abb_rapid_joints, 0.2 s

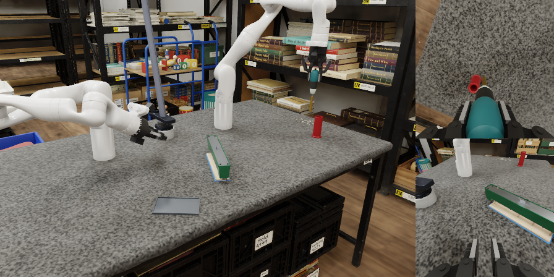R joints -65 87 -93 119 36 58 66, 345 -209 158, -22 82 -54, 97 26 0, 17. L joints -75 37 -76 82 35 88 64, 430 565 311, 0 -2 -100, -90 -45 1, 36. Camera 1412 -773 628, -75 55 -37, 59 81 1
T_ROB_R: MoveAbsJ [-64.7,87.3,-92.6,118.7,36.1,58.3,65.8], vmax, fine, tool0;
T_ROB_R: g_MoveTo 16.8;
T_ROB_L: MoveAbsJ [-75.0,37.1,-76.3,82.0,34.8,88.2,64.2], vmax, fine, tool0;
T_ROB_L: g_MoveTo 36.4;

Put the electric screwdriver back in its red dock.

T_ROB_L: MoveAbsJ [-73.8,41.2,-75.5,75.7,39.2,91.6,70.8], vmax, fine, tool0;
T_ROB_L: g_MoveTo 27.0;
